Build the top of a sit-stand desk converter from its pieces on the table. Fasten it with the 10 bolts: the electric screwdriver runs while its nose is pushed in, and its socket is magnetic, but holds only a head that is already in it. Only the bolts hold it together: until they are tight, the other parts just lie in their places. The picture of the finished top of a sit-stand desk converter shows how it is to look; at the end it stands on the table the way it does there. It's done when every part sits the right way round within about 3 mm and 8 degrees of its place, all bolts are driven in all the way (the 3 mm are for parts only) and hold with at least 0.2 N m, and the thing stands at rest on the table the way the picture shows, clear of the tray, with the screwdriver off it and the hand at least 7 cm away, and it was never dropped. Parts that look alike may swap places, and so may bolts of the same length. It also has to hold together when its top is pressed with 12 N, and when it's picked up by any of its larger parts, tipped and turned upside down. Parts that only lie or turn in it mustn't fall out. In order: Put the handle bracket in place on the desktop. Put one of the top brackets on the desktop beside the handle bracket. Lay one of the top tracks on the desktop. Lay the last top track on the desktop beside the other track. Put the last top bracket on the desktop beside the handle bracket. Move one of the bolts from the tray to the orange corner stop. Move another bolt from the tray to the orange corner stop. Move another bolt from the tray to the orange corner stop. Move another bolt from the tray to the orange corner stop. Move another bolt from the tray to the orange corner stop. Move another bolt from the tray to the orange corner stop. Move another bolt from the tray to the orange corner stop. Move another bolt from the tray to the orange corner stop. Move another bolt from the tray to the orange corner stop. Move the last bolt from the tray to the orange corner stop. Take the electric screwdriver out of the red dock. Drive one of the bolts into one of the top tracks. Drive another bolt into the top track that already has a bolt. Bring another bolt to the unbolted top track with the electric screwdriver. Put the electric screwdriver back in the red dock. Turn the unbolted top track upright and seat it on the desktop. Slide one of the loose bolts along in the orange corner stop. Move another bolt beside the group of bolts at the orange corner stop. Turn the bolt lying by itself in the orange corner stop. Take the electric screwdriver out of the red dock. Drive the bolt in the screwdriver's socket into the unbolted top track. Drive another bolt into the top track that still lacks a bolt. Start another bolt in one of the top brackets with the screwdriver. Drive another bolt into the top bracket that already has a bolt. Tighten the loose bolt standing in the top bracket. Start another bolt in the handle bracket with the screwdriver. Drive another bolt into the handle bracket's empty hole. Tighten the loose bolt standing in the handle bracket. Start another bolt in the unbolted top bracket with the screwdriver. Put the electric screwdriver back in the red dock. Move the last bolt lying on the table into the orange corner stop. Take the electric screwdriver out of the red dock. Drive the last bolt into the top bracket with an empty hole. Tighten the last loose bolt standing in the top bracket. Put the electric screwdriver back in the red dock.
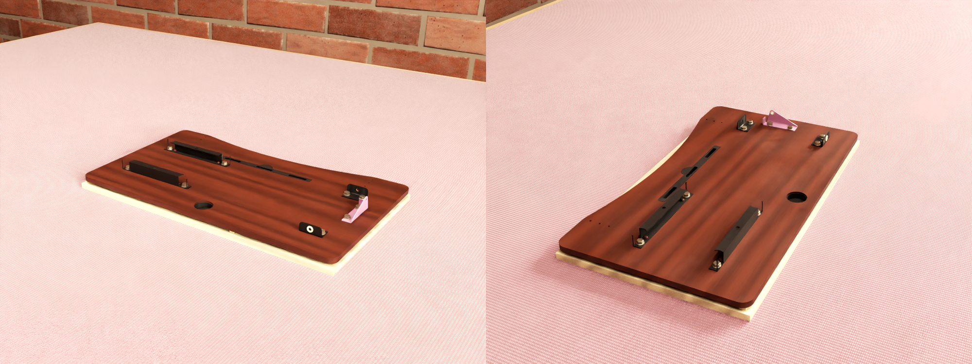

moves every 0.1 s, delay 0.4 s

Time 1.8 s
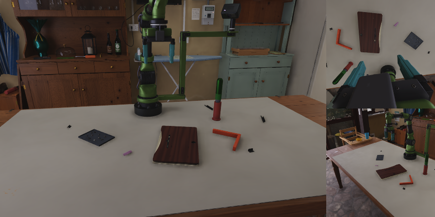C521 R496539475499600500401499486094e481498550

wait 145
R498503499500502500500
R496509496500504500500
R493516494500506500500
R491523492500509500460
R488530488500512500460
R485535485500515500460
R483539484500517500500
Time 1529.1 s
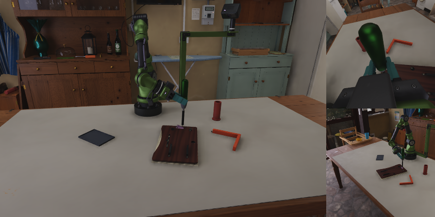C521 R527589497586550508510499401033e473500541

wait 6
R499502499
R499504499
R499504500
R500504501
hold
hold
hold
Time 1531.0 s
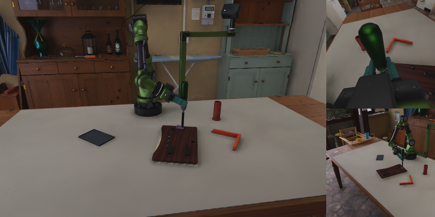C521 R527591497586550508510499401033e473501539

hold
hold
R500501500
R499502500
R499502501
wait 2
R500499501
R501500501
hold
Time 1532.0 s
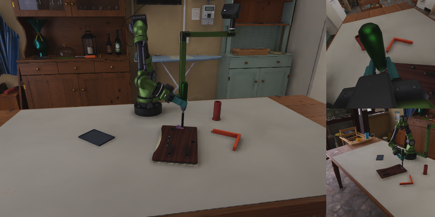C521 R527592497586550508510499401033e472501538

R500500500
hold
hold
hold
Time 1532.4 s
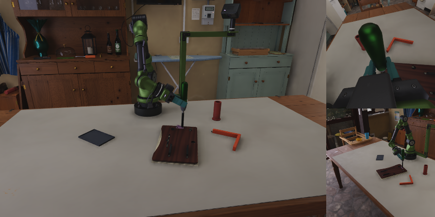C521 R527592497586550508510499401033e472501538

R500500500
hold
hold
hold
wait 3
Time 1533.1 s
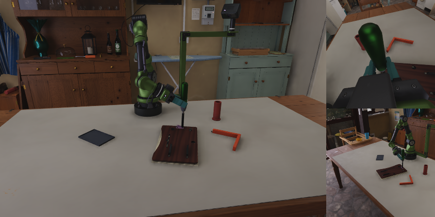C521 R527593497586550508510499401033e472501538

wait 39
R500501500
R500502500
R500503500
R500504500
R500505500
R500506501
hold
hold
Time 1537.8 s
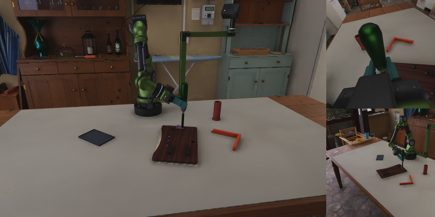C521 R527593497586550508510499401033e472501537

hold
hold
hold
hold
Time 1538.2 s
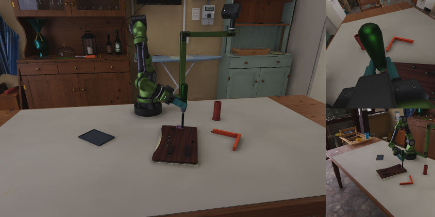C521 R527594497586550508510499401033e472502537

hold
R500503500
hold
hold
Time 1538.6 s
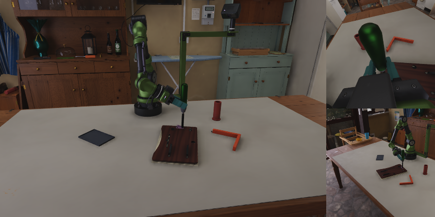C521 R527594497586550508510499401033e472502536

hold
hold
hold
hold
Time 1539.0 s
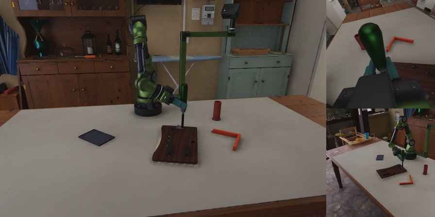C521 R527594497586550509510499401033e472502536

R500504501
R500506501
hold
hold
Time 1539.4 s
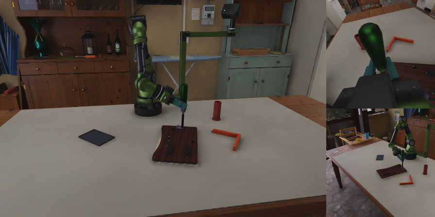C521 R527594497586550509510499401033e472502536

hold
hold
hold
hold
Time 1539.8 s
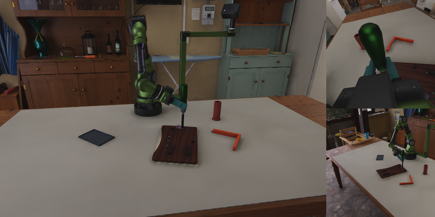C521 R527595497587549508510499401033e472502536

hold
hold
hold
hold
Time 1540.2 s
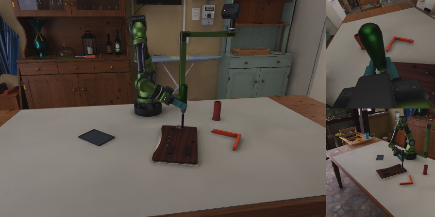C521 R527595497587549508510499401033e472502536

hold
hold
hold
hold
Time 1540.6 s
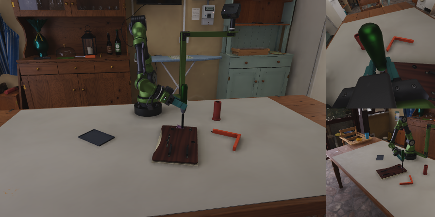C521 R527595497587549508510499401033e472502536

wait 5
R500503500
R501499499501500501500
R500497496503500500500
R499499493506500499500
R499501489510500499500
R498501486513500498500
R498502484515500497500
R498504483516501497500
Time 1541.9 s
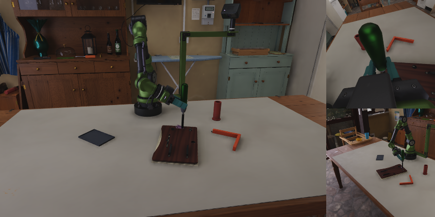C521 R527594497586549510510502401033e472502535

R498504484515501498500
R498505486513501498500
R499504489510500498500
R499502492507500499500
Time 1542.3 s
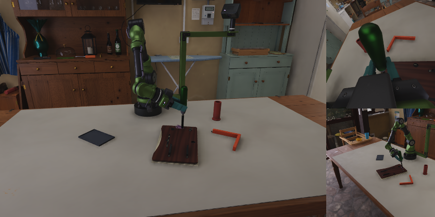C521 R526594491588544519511521403033e469507526

R500499493504501499500
R500495494
R499493496500500500500
hold
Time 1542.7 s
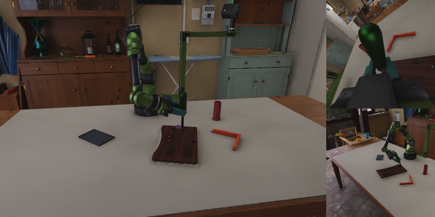C521 R525596485589536528512540409033e466514516

hold
hold
hold
Re487503500
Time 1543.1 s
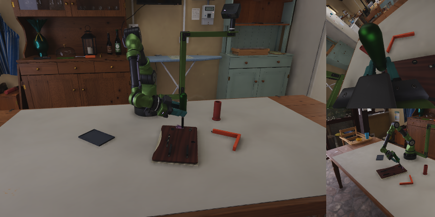C521 R525595482589535528512543411033e466515515

hold
hold
hold
hold
hold
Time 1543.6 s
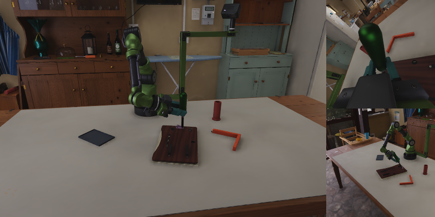C521 R525595482589534528512543411033e464515515

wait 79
R500495501499500500500
R500490502497500500500
R499488506494499500500
R498489509491499501500
R497489513488499501500
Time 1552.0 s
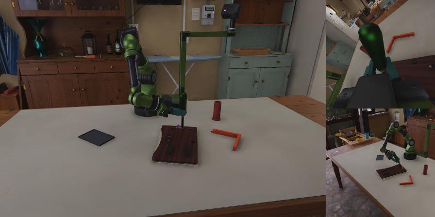C521 R525594482589535528512543411033e463516515

R497489517486499501500
R496493519484500502500
R496496519484500502500
R496498517487500502500
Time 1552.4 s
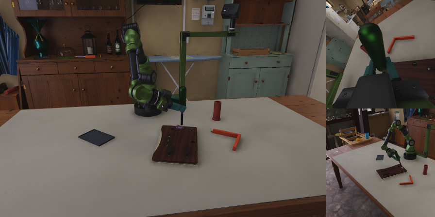C521 R524590485589539525512533406033e464511521

R496501513489500502500
R497503510492499501500
R499503507495499501500
R499502504
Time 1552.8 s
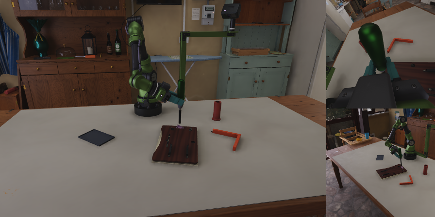C521 R523587494587547515512511401033e467503535

R499500501499500500500
R500500500
hold
hold
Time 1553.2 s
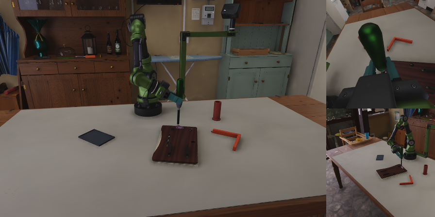C521 R522588497586550511512500401033e470500541

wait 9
R499501500
R499504501
R499507502
R499507501
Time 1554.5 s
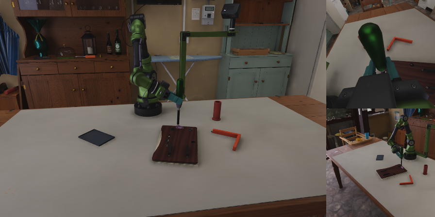C521 R522588498586550510512500401033e470500542

R499506501
R499505501
R499503500
hold
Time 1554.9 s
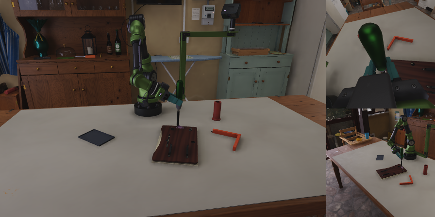C521 R521591498586550510512500401033e469501540

hold
hold
hold
hold
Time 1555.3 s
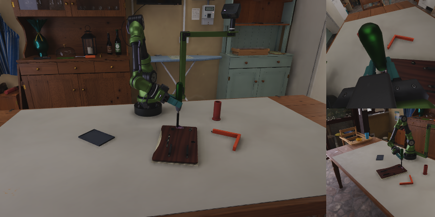C521 R521593498586550510512500401033e468501538

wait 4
R500501500
R500502500
R500503500
R500504500
R500505500
R500505500
hold
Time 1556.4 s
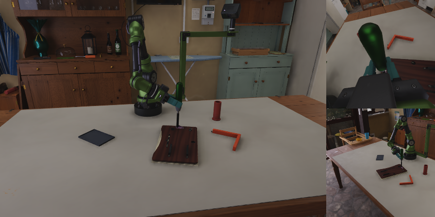C521 R521593498586550510512500401033e468502538

hold
hold
R500503501
hold
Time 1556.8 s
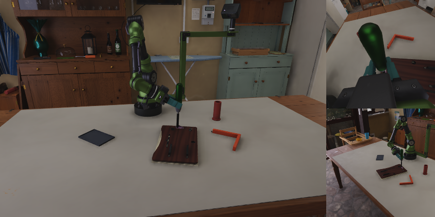C521 R521594498586550510512500401033e467502537

hold
hold
hold
hold
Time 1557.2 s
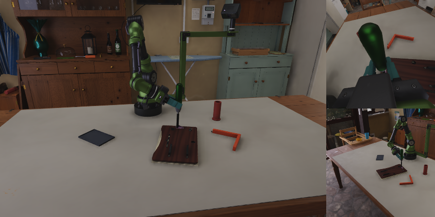C521 R521594498586550510512500401033e467502537

hold
hold
hold
hold
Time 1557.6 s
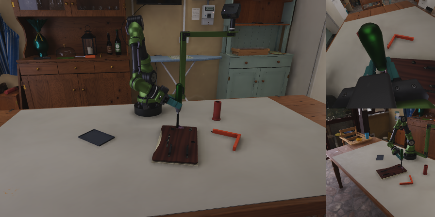C521 R521594498586550510512500401033e467502537

hold
R501504500500501500500
R501505500
R500505500
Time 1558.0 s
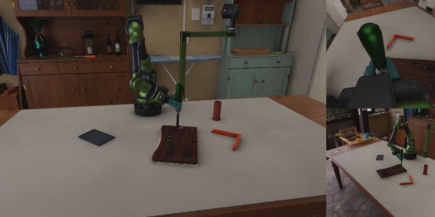C521 R521594498586550510512500401033e467502537

hold
R501504501
R501504501
hold
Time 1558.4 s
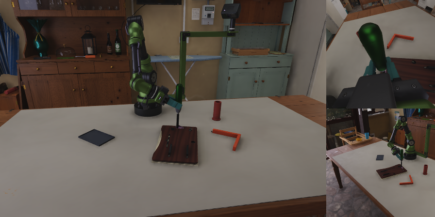C521 R521595498586550510512500401033e467502536

hold
hold
hold
hold
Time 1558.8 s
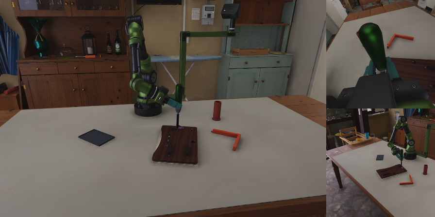C521 R521595498586550510511500401033e467502536

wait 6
R501501500
R501497499501500501500
R503498496504500503500
R505501493506500505500
R507502490509500507500
R509503488511500509500
R510504487512500510500
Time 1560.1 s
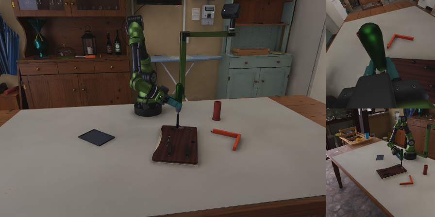C521 R521594498586550510511501401033e468502537

R510505486513501510500
R509505487511501509500
R508505490509501507500
R506503492506501505500
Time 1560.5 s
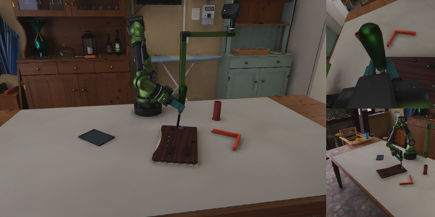C521 R524594494580557518511516402033e470503533

R504500494504500503500
R504496495
R503493496
R502494498
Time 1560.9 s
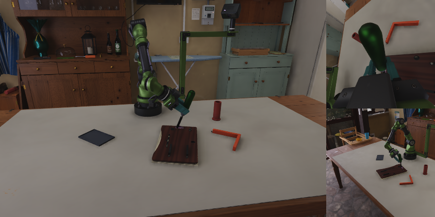C521 R528597488572563529507535407033e472507526

hold
hold
R500499500
hold
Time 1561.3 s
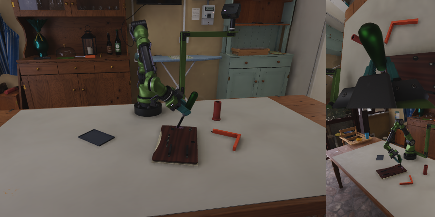C521 R529596486570564532506539408033e473508524

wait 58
R502497501500499500500
R506494504499497500500
R512492509498494500500
R518492513497490499500
R524493517495487499500
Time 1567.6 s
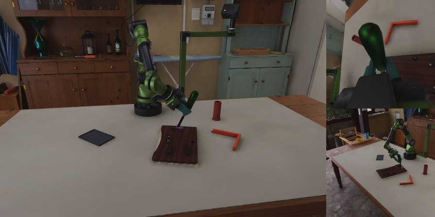C521 R530595486570564532506539408033e473508524

R528495520495485500500
R529496520494483501500
R529498520494483502500
R528499519493484502500
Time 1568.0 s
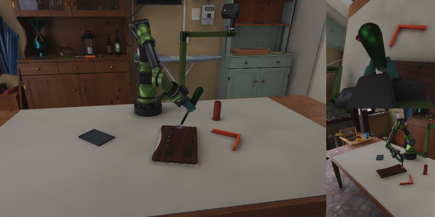C521 R536592490566565537517535408033e475507526

R526500518493484503500
R525502517493484504500
R524503517492484504500
R523504516491485504500
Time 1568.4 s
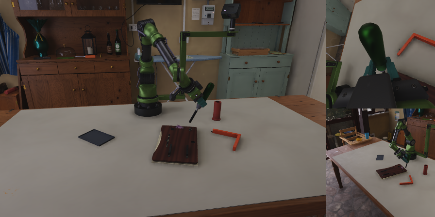C521 R549591499553571546539528412033e481507525

R522504515490486505500
R521505513490486505500
R521507512489487505500
R520509511489487505500
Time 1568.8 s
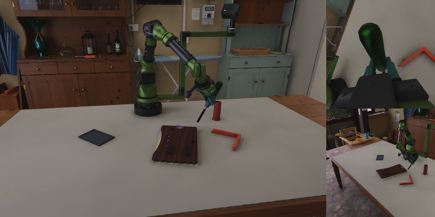C521 R560593506537579548559521422033e489508524

R518510510488488505500
R517512508487488505500
R517512508487489505500
R516514508487490505500
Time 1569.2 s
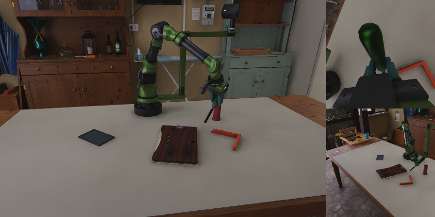C521 R570596512520589541572515433033e498510525

R516515507487490505500
R515515505488491504500
R512515505489492503500
R508514504492494502500
